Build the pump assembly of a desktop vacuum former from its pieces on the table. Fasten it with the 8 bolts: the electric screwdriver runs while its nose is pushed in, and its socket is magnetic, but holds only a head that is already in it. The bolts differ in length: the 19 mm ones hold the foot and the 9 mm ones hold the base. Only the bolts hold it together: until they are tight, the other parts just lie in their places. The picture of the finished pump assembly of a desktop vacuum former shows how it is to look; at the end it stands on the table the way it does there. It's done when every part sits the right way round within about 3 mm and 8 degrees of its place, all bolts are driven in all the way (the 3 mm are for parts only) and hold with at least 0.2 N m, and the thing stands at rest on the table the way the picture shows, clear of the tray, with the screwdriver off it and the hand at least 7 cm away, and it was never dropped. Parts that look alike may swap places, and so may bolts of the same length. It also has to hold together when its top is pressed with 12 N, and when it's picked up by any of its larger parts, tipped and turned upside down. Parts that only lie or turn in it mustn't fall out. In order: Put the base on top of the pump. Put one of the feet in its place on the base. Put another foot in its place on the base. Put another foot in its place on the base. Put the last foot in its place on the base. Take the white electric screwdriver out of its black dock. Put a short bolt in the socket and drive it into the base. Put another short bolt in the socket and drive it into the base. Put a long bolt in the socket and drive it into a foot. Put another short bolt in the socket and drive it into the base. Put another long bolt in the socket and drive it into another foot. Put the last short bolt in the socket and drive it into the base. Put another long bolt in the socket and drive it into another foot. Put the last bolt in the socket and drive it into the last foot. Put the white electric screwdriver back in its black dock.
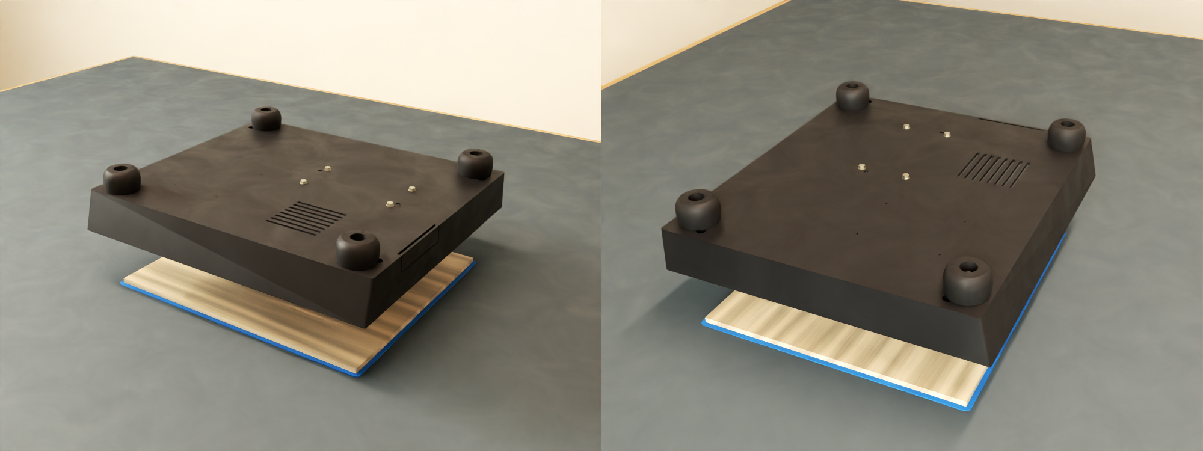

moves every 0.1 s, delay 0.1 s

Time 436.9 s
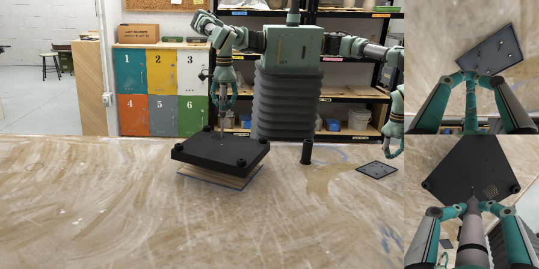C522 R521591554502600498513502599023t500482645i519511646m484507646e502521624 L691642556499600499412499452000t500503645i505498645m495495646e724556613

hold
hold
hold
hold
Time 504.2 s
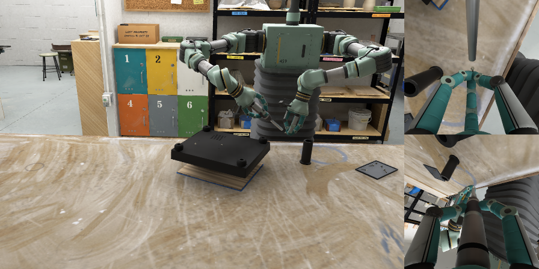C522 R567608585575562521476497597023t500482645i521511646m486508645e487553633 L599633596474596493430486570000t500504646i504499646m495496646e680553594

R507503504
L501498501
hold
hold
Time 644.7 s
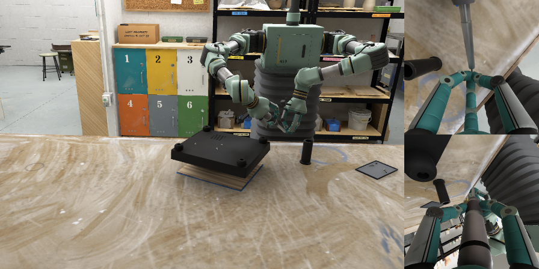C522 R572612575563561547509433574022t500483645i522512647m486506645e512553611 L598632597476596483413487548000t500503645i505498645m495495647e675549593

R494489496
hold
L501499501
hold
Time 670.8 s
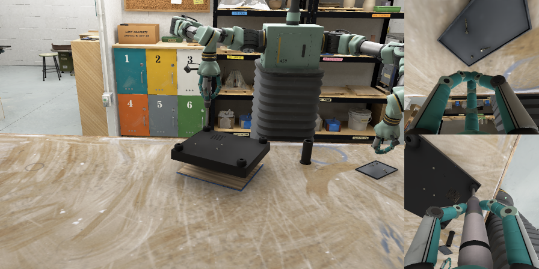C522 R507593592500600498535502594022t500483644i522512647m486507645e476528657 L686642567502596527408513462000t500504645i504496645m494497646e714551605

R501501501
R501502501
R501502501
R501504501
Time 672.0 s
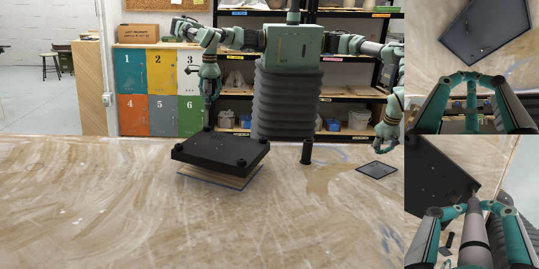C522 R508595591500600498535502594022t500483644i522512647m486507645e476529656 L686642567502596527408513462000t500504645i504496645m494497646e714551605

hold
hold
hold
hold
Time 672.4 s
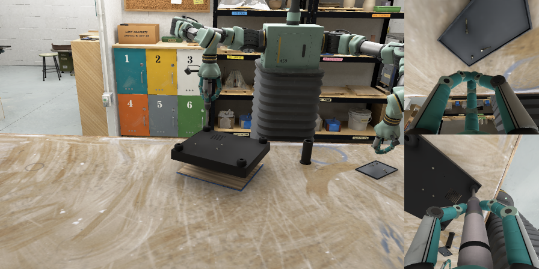C522 R508595591500600498535502594022t500483644i522512647m486507645e476529656 L686642567502596527408513462000t500504645i504496645m494497646e714551605

hold
hold
hold
hold
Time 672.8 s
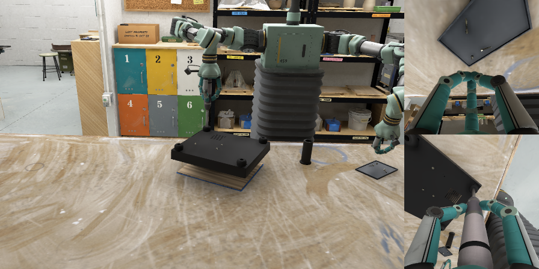C522 R508595591500600498535502594022t500483644i522512647m486507645e476529656 L686642567502596527408513462000t500504645i504496645m494497646e714551605

hold
hold
hold
hold
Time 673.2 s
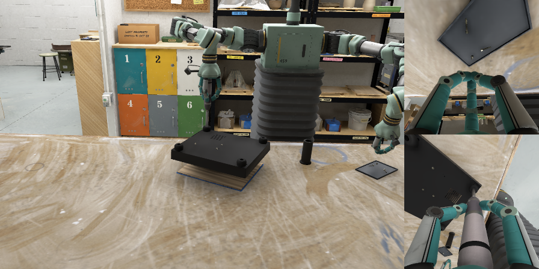C522 R508595591500600498535502594022t500483644i522512647m486507645e476529656 L686642567502596527408513462000t500504645i504496645m494497646e714551605

hold
hold
hold
hold
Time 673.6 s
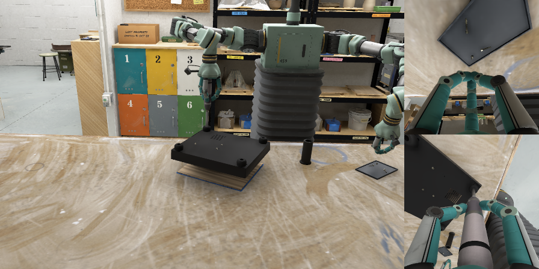C522 R508595591500600498535502594022t500483644i522512647m486507645e476529656 L686642567502596527408513462000t500504645i504496645m494497646e714551605

hold
hold
hold
hold
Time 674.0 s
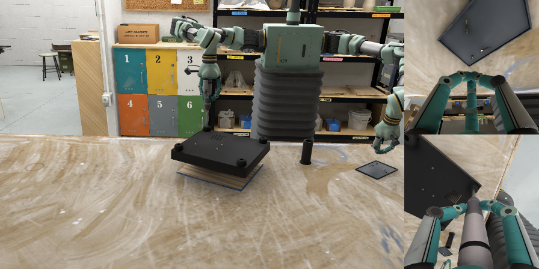C522 R508595591500600498535502594022t500483644i522512647m486507645e476529656 L686642567502596527408513462000t500504645i504496645m494497646e714551605

Ri458475464
hold
hold
hold
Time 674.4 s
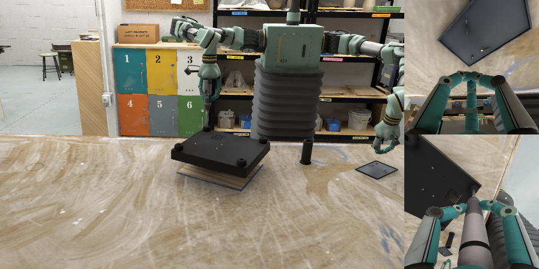C522 R508595592500600498535502594022t500483644i522512647m486507645e476529656 L686642567502596527408513462000t500504645i504496645m494497646e714551605

hold
hold
hold
hold
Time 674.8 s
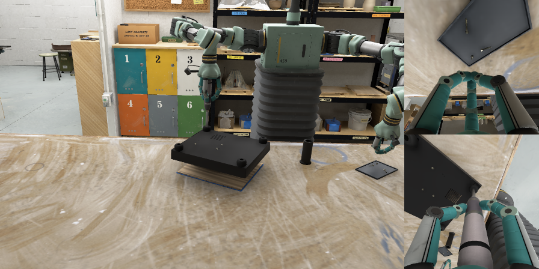C522 R508595592500600498535502594022t500483644i522512647m486507645e476529656 L686642567502596527408513462000t500504645i504496645m494497646e714551605

hold
R500505502
R500510502
R500514502
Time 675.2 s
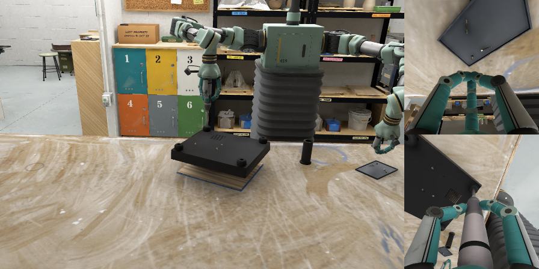C522 R508595592500600498535502594022t500483644i522512647m486507645e476529656 L686642567502596527408513462000t500504645i504496645m494497646e714551605

R500516502i457476464
R500519502i458477467m534481470
R499521502t500527483
R498522502
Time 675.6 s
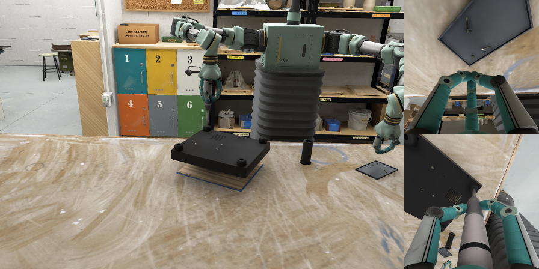C522 R508596591499600497535503594022t500483644i523512646m487506644e476530656 L686642567502596527408513462000t500504645i504496645m494497646e714551605

R497523502
Ri457477468
hold
hold
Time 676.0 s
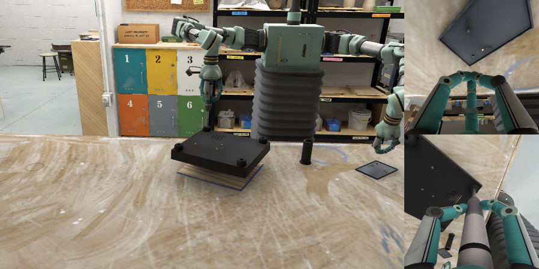C522 R509597591498600497535503594022t500484644i523512646m487506644e476530655 L686642567502596527408513462000t500504645i504496645m494497646e713551605

hold
hold
hold
hold
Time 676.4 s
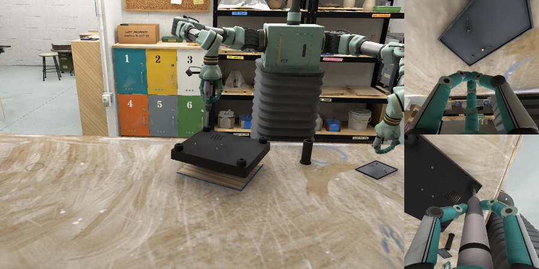C522 R509597591498600497535503594022t500484644i523512646m487506644e476530655 L686642567502596527408513462000t500504645i504496645m494497646e713551605

hold
R496523503
hold
hold
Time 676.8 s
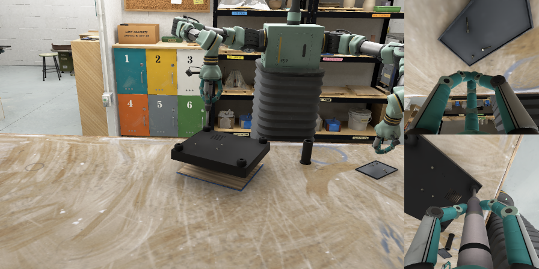C522 R509597591498600498535503594022t500484644i523512646m487506644e476530655 L686642567502596527408513462000t500504645i504496645m494497646e713551605

hold
hold
hold
hold
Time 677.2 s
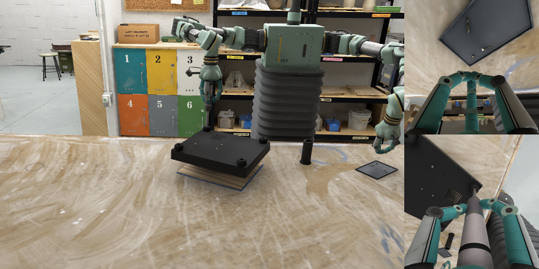C522 R509597591499600497534503594022t500484644i524511646m488507644e476530655 L686642567502596527408513462000t500504645i504496645m494497646e713551605

hold
R496523504
hold
hold
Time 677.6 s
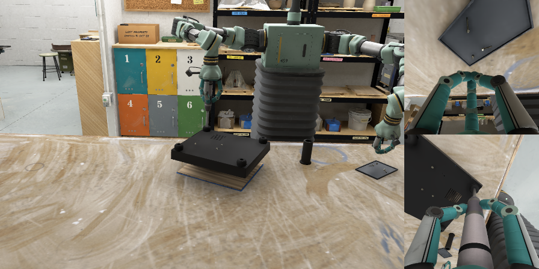C522 R509597591499600497535503594022t500484644i524511646m488507644e476530655 L686642567502596527408513462000t500504645i504496645m494497646e713551605

hold
hold
hold
hold
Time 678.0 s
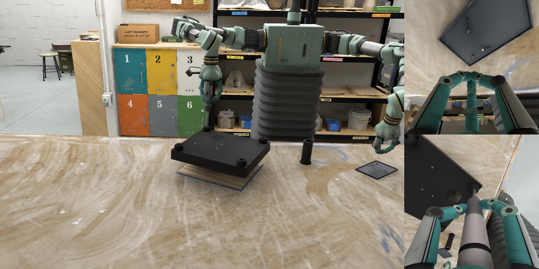C522 R509597591499600497535503594022t500484644i524511646m488507644e476530655 L686642567502596527408513462000t500504645i504496645m494497646e713551605

hold
hold
hold
hold
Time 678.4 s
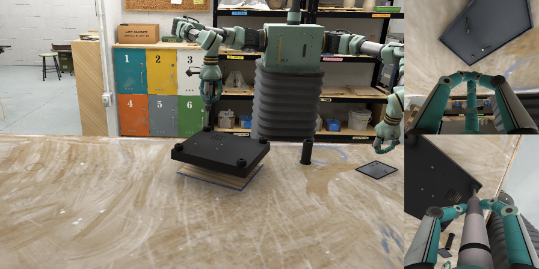C522 R509597591499600497535503594022t500484644i524511646m488507644e476530655 L686642567502596527408513462000t500504645i504496645m494497646e713551605

hold
hold
hold
hold
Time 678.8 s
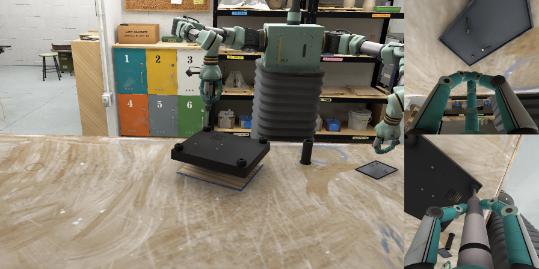C522 R509597591499600497535503594022t500484644i524511646m488507644e476530655 L686642567502596527408513462000t500504645i504496645m494497646e713551605

hold
hold
Rt500517491i470485484m522487485
Rt500503499i494497499m504498498
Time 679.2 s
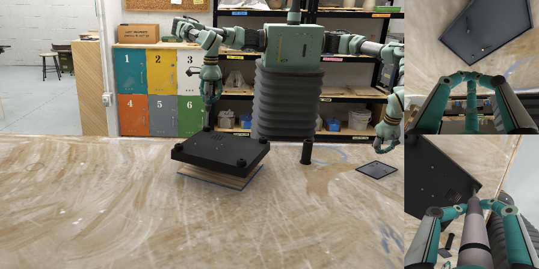C522 R509597591499600497535503594022t500484644i524511646m488507644e476530655 L686642567502596527408513462000t500504645i504496645m494497646e713551605

R496521503t500499500i500500501m499500500
Rt500497500i501501500m498501500
R495521504501500499500t500496500i502501500m497501500
R494521506502500501500t500493501i503503500m492504501
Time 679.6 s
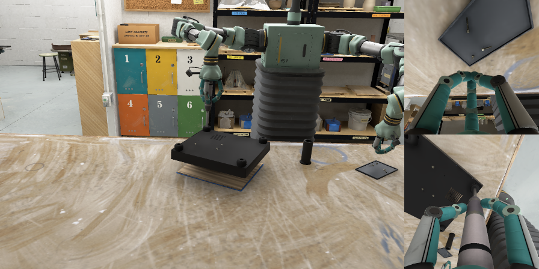C522 R509597591499600497535503594028t500481644i527512647m485509644e476530655 L686642567502596527408513462000t500504645i504496645m494497646e713551605

R493521507504500503500t500492501i502504499m490506501
R492521507505501504500t500493502m491505502
R492520507505501504500t500501502i494499500m501499502
R493519506t500502501i496499500m502499501
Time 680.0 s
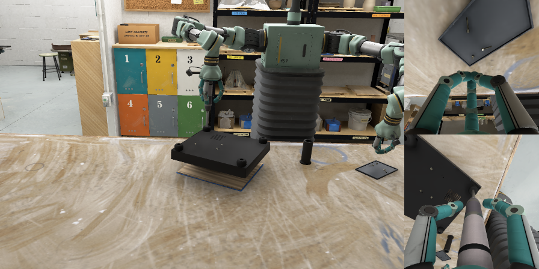C522 R508597591496600499535502594043t500473646i529516646m476514646e477529654 L686642567502596527408513462000t500504645i504496645m494497646e714551605

R494518505t500504500i496498500m504498500
R495518505t500505500i495497500m505497500
hold
Rt500504500i496498500m504498500
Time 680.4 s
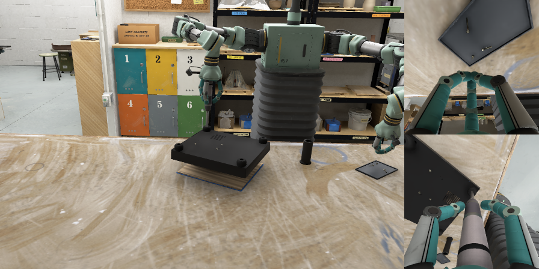C522 R507597592494600501535502594031t500478646i523513647m481511647e477529653 L686642567502596527408513462000t500504645i504496645m494497646e714551605

Rt500499500i495497500m501500500
Rt500499500i495497500
Rt500505498i495497497m507496497
Rt500518492i479488488m522487487
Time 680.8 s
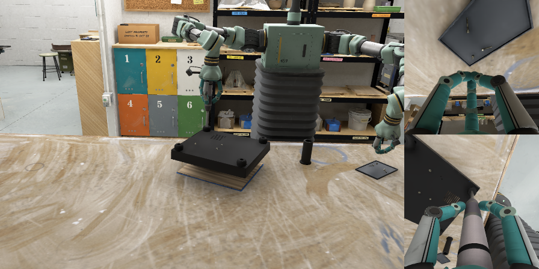C522 R508597592494600501535502594029t500478647i520512648m481511647e477529653 L686642567502596527408513462000t500504645i504496645m494497646e714551605

Rt500529484i467481475m535480474
Rt500532480i462478469m539478467
hold
hold
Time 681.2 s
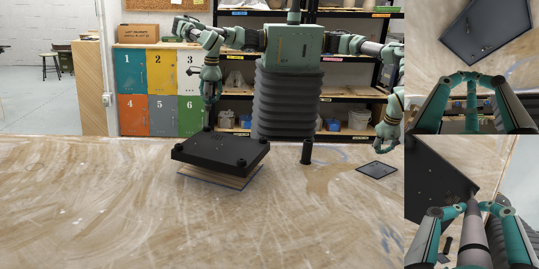C522 R508597592494600500535502594024t500481646i519511646m484509646e477529653 L686642567502596527408513462000t500504645i504496645m494497646e714551605

hold
hold
hold
R495517505
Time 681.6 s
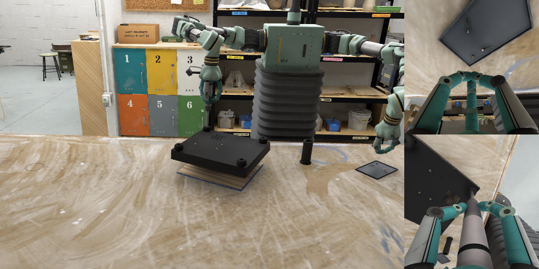C522 R508597592494600500535502594023t500482646i519511646m484509646e477529653 L686642567502596527408513462000t500504645i504496645m494497646e714551605

R495513505
R495508505
R496500505
R496491505m538479467
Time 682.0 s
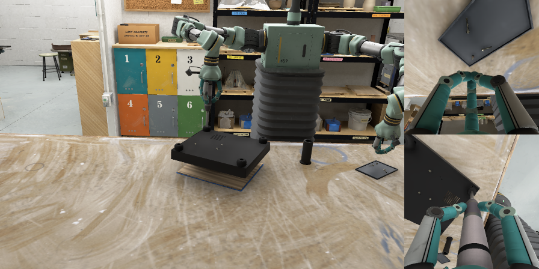C522 R507597592495600501535501594023t500481646i518511646m483509646e477529654 L686642567502596527408513462000t500504645i504496645m494497646e714551605

R497480504
R498471504i464479470
R500467503
R501471503
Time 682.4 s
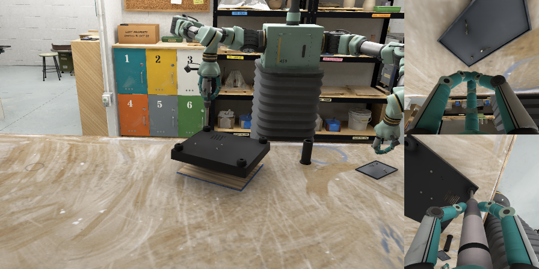C522 R506592592495600502535500594023t500481646i518511646m483509647e477528655 L686642566502596527408513462000t500504645i504496645m494497646e714551605

R502480502
hold
hold
Ri463479469
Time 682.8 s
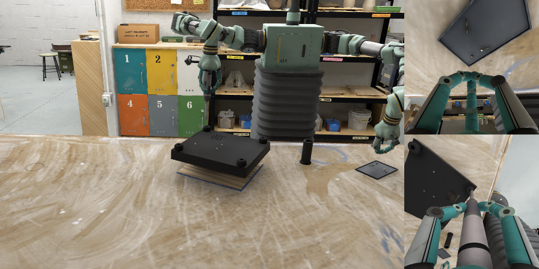C522 R506586593494600502535500594023t500481646i518510646m483509647e477524655 L686642567502596527408513462000t500504645i504496645m494497646e714551605

hold
hold
hold
hold
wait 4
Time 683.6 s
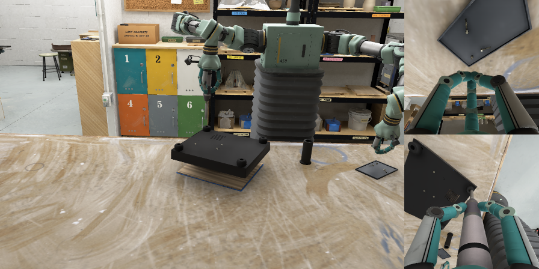C522 R506586593494600502535500594023t500481646i518511646m483509647e478524655 L686642567502596527408513462000t500504645i504496645m494497646e714551605

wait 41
R502498500 L501498501t500472478i466522464m536521463
R505499498501498498500 L501495501500498500500t500481486i475517477m528516476
R512500494502496494500 L500493500500496500500t500497497i493506494m509505493
R523502488503493488500 L500494500500494500500t500508501i507498501m495497500
R534505481504491482500 L500499500500494500500t500508501i508497501m494496500
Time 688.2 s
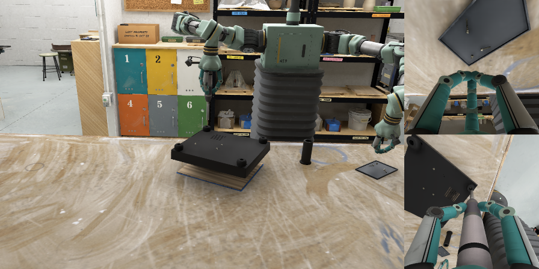C522 R508587592498600503533497594023t500481646i518511646m483509647e478524654 L686641566502596527409513460000t500507646i505497646m493497646e714550606

R545508474505488475500 L500504500500495500500i506497501m495496501
R553510469505485470500 L500507500
R558511465503484466500 L500506500
R561513464502484465500
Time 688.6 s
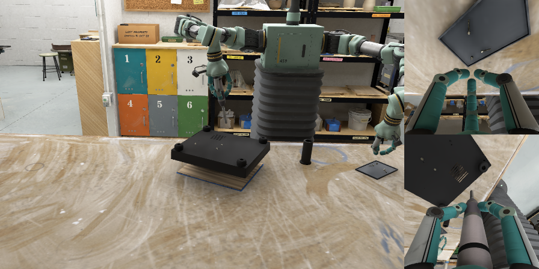C522 R523590583523597511517485597023t500481646i518510646m483509646e482527645 L685642566501596528411513456011t500514646i512494646m488493646e714551605

R562514465500484464500
R561514466499485464500
R556512468498487466500
R548510472498490470500
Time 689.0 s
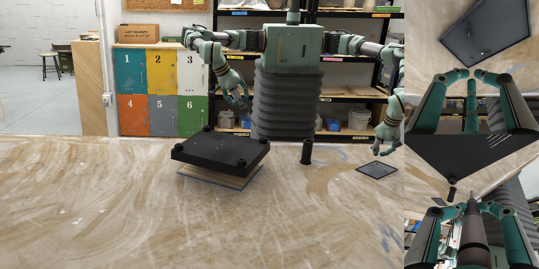C522 R540594573551584518496481598023t500481646i519510646m483509646e489536631 L685643566500596528412513455011t500514646i512493646m488493647e714552605

R537507479498493477500
R526504486498496484500
R515501493
hold
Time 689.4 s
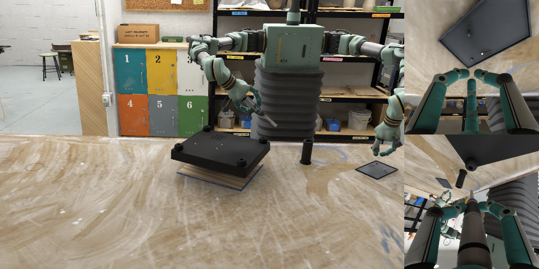C522 R555597565571566523482486597023t500481646i519510646m483509646e498546622 L685643566500596528411513455011t500514646i512493646m488493647e714552605

hold
hold
hold
hold
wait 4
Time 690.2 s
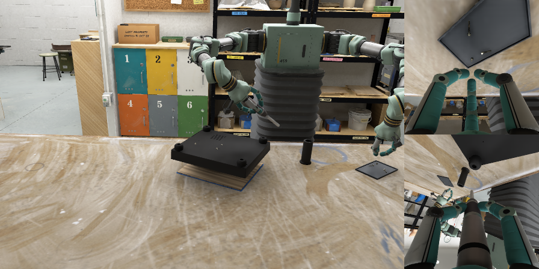C522 R556597564573565522481487597023t500481646i519510646m483509646e499547621 L685643566500596528411513455011t500514646i512493646m488493647e714552605

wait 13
L500500502
L501503502499499500500
L501508502499498500500
L501516502500497500500
L500521502500496500500
L500521501500496500500
